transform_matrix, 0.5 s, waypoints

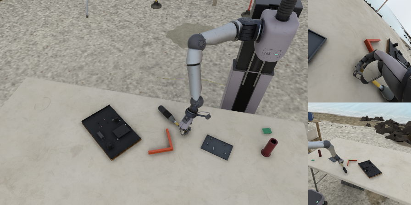R 471 -365 8, 0 14 -99, 77 -63 -9, 0, tips 15 34 90, 16 44 91, 5 37 57, -9 35 51. Base. Camera 1229 -365 1125, -64 -15 -76, -22 98 -1
matrix: 0.635 0.772 0.002 0.471 0.764 -0.629 0.143 -0.365 0.112 -0.089 -0.990 0.008; gripper: 0.000; thumb: 0.015 0.034 0.090; index: 0.016 0.044 0.091; middle: 0.005 0.037 0.057; ring: -0.009 0.035 0.051
base: 0.000 0.000 0.000

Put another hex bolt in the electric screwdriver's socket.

matrix: 0.607 0.746 0.274 0.479 0.785 -0.617 -0.060 -0.371 0.124 0.251 -0.960 0.010; thumb: 0.015 0.035 0.090; middle: 0.005 0.037 0.058
